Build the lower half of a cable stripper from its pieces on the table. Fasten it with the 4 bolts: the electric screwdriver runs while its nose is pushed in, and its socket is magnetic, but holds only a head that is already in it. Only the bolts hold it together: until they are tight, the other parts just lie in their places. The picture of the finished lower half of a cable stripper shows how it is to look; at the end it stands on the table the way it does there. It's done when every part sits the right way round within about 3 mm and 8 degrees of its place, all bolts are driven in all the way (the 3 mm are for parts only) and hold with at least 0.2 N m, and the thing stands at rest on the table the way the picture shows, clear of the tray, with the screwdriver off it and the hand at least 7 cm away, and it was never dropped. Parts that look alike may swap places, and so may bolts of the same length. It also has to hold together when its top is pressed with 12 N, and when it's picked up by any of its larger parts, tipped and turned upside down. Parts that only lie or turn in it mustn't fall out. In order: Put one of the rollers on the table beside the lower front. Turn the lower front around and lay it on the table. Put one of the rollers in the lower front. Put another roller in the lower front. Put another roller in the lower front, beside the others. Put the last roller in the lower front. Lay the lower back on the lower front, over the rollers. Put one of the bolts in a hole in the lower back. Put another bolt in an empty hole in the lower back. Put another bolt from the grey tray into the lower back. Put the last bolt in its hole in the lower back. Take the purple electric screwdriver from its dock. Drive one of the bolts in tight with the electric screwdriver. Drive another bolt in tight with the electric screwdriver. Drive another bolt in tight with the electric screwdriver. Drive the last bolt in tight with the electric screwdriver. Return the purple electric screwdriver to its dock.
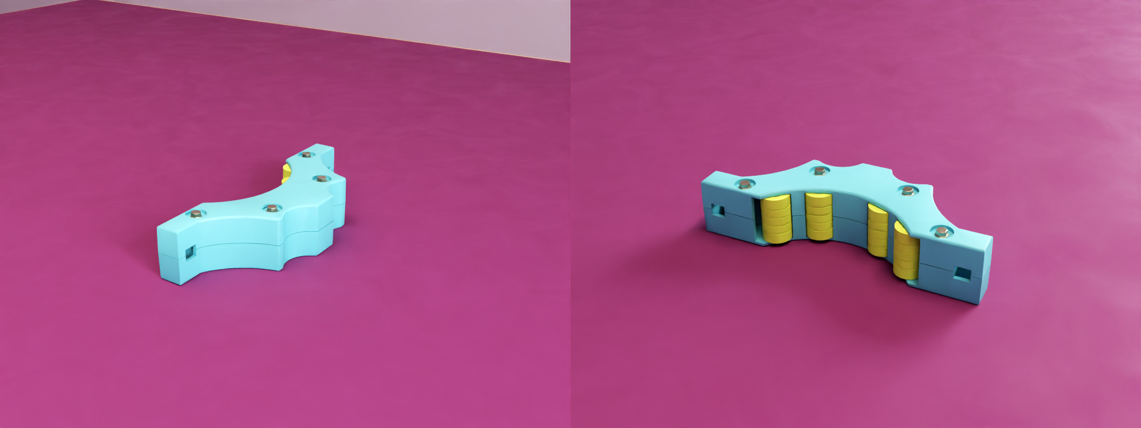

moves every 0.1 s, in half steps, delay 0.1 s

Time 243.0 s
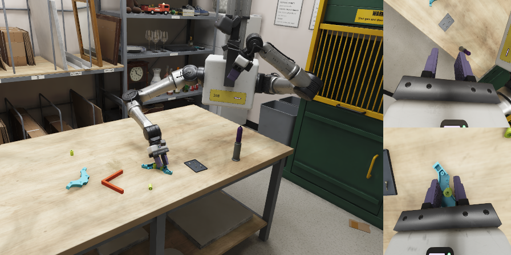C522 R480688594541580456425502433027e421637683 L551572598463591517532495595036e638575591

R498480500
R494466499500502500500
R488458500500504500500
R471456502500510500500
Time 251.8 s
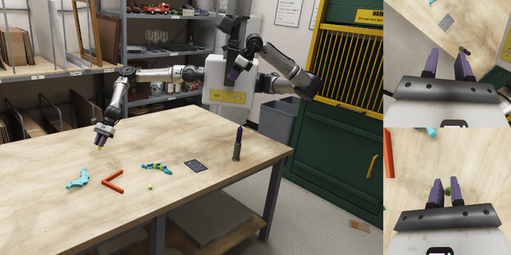C522 R396674606474581447405490531017e411607706 L551572598463591517532495595036e638575591

R608504477503464506500
R610502478503464506500
R612502478501464506500
R612504476501464506500
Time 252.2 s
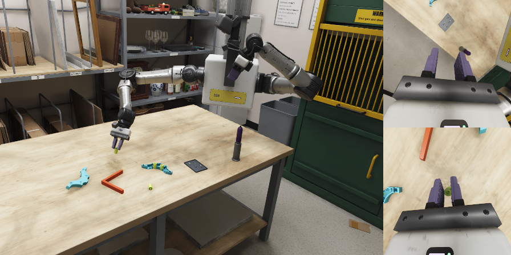C522 R421675602485581444401484504017e412611704 L551572598463591517532495595036e638575591

R610504476501464508500e508536469
R610504476499466508500
R612502476499466508500
R610504478499464508500
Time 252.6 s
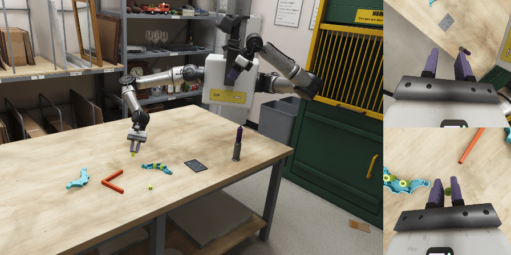C522 R445676597495581441405478478017e414620697 L551572598463591517532495595036e638575591

R605500479497464506500
R605500479497464506500
R605504479497466508500e523542446
R595514482497470506500
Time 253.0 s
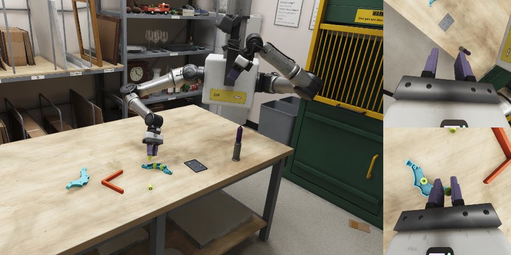C522 R469676594507580441416473454017e418630688 L551572598463591517532495595036e638575591

R580520486498474504500
R555528493499482504500
R533530496500488502500
R514528500
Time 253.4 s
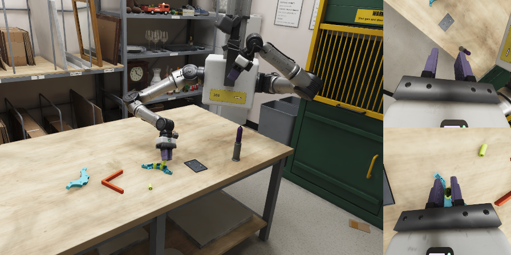C522 R486681592515580441427469439017e423638679 L551572598463591517532495595036e638575591

R502520500
R500510500
hold
hold
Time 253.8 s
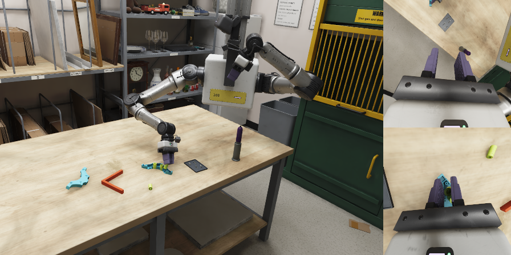C522 R488685592516580442429469437017e424641679 L551572598463591517532495595036e638575591

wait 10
R500502500
R500508498
R500514498
R500516498
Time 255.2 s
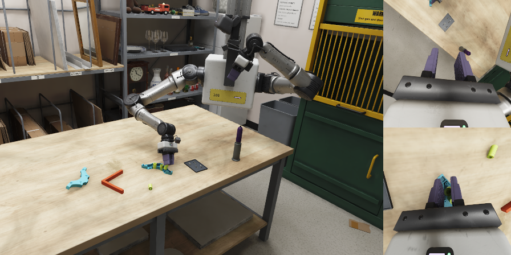C522 R488686591516580442429469437017e425641679 L551572598463591517532495595036e638575591

R498514500
R498510500
R498506500
hold
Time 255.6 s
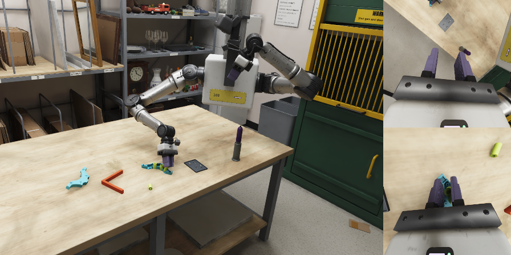C522 R487689591516580442429469437017e425642679 L551572598463591517532495595036e638575591

R496502498
hold
R495502495
R493502495500500498500
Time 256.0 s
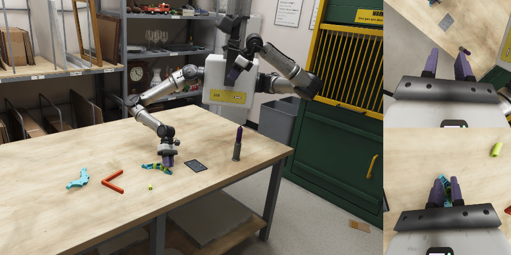C522 R487689591517580442429469437017e425642679 L551572598463591517532495595036e638575591

R493502495503500492500
R489504495508500485500
R489504493513500479500
R487504492515500476500
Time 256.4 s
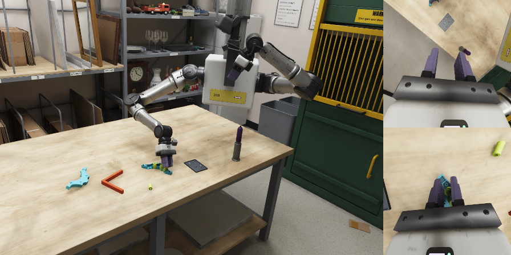C522 R486688590524580446426478436017e424641679 L551572598463591517532495595036e638575591

R489504493515500476500
R489504495513502477500
R490504497510502481500
R494506497505500491500
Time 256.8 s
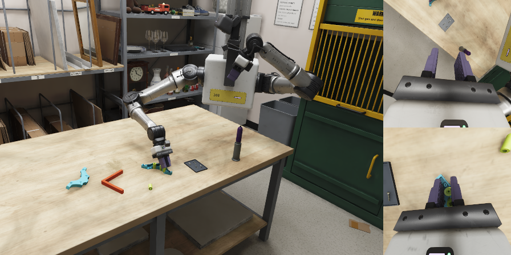C522 R484687589539580454424499435017e423638678 L551572598463591517532495595036e638575591

hold
R498506500
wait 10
R498504500
R498500500499500504500
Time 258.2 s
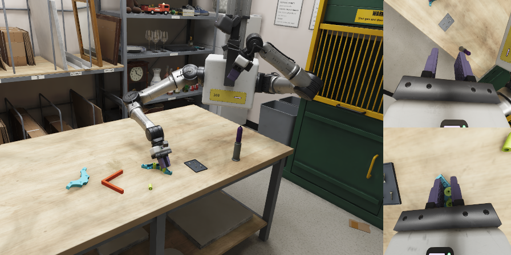C522 R484687588541580455424503435017e423637678 L551572598463591517532495595036e638575591

R500494502495500511500
R505488505489500521500
R511488505487500527500
R513488506484500530500
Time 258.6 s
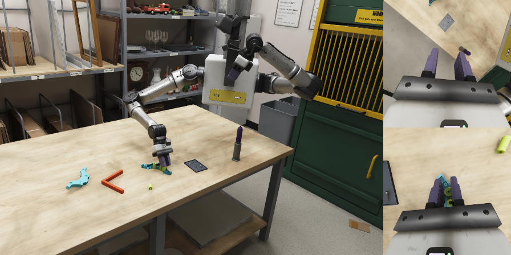C522 R484686589532581451425491435017e423637678 L551572598463591517532495595036e638575591

R511490505484500528500e504508497
R508494503487500523500
R504498501490500513500
hold
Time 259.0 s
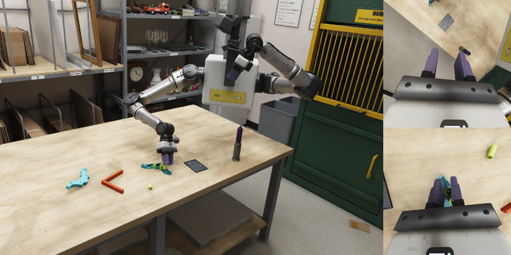C522 R487685590517580443428470437017e424639677 L551572598463591517532495595036e638575591

hold
R500500500
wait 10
R500502500496498498500
R498508500489494493500
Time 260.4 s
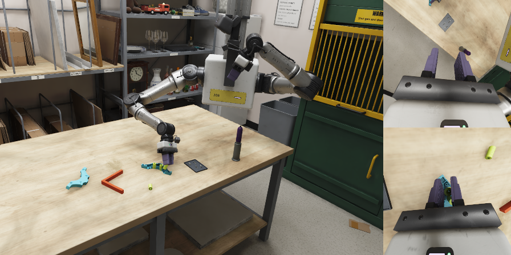C522 R487685590516580442429469437017e424640678 L551572598463591517532495595036e638575591

R498514502489494491500
R499514504
R500512502
R498510500
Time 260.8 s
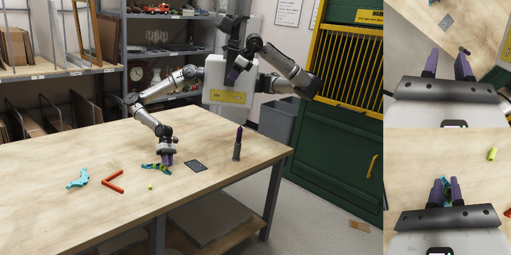C522 R487688591522575438429469437017e424640681 L551572598463591517532495595036e638575591

R496508499
R496504499
R494504497
hold
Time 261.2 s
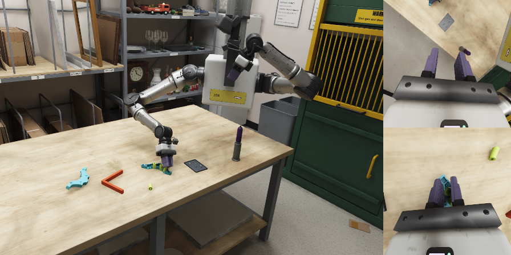C522 R487689591523575438429469437017e424641681 L551572598463591517532495595036e638575591

R493506495500502500500
R491506495502502496500
R489506495507500489500
R487506494510500483500
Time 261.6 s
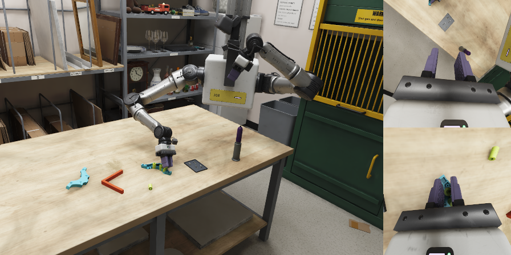C522 R486689590524575438428471437017e424640681 L551572598463591517532495595036e638575591

R485506494513500479500
R482508496515500476500
R483508494513500477500
R485508494513502479500
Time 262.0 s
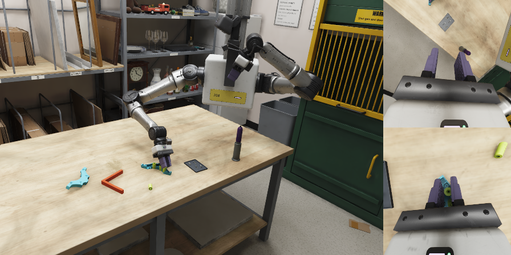C522 R484687589537575445425490434017e422636680 L551572598463591517532495595036e638575591

R489510495510502487500
R492510497504500497500
hold
hold
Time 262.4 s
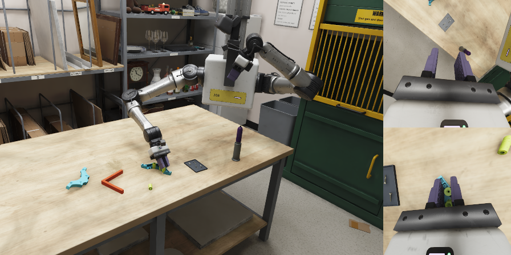C522 R482687588546574450424503435017e421635679 L551572598463591517532495595036e638575591

hold
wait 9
R498506502499500504500
R498502502499500506500
R499496504496500514500
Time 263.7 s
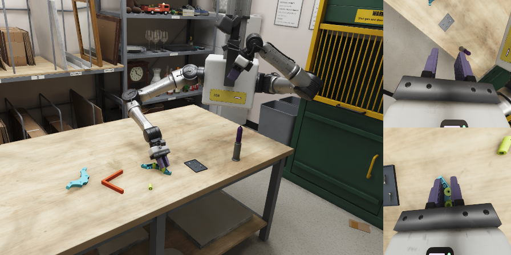C522 R482687588545574450424502434017e421635679 L551572598463591517532495595036e638575591

R505490507491500523500
R511486507486500528500
R513486506484500532500
R512490504484500528500
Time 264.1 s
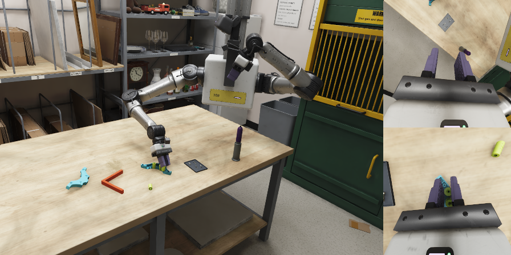C522 R484686589534576445425486435017e421636680 L551572598463591517532495595036e638575591

R510494501487500521500e504508497
R504496501493500511500
hold
hold
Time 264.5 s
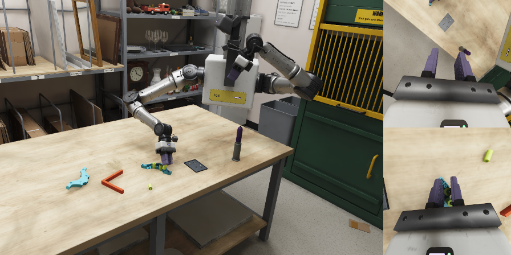C522 R486685590522575438429469437017e422638679 L551572598463591517532495595036e638575591

hold
R502500500
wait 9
R500504502495498495500
R501510506487494490500
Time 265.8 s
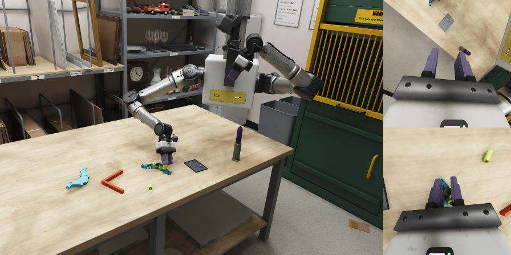C522 R486685590522575438429468437017e423638679 L551572598463591517532495595036e638575591

R501514506489496493500
R499514504
R502512500
R500510500
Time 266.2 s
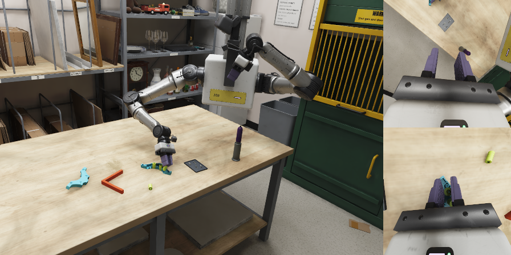C522 R486687591526570434429468437017e422639683 L551572598463591517532495595036e638575591

R498508500
R496504499
R496504499
R494504499
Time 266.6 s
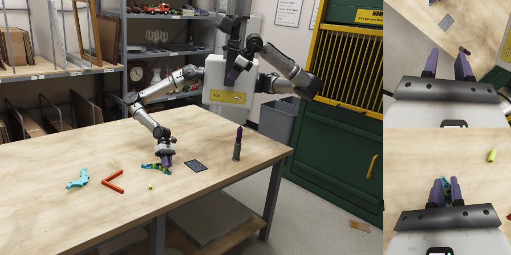C522 R486688591527570434429468437017e423640683 L551572598463591517532495595036e638575591

R492504497502500498500
R490504497505500495500
R489504495508500487500
R487504494510500481500
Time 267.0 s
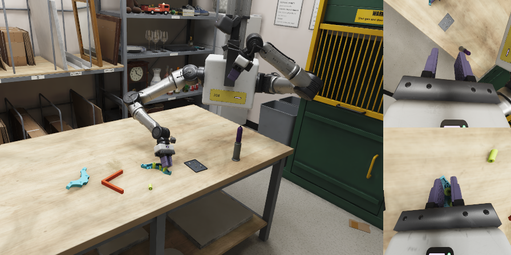C522 R486688591529570435428471437017e422639683 L551572598463591517532495595036e638575591

R485504494513500477500
R485506494515500476500
R485508494515502478500
R489508495512502481500
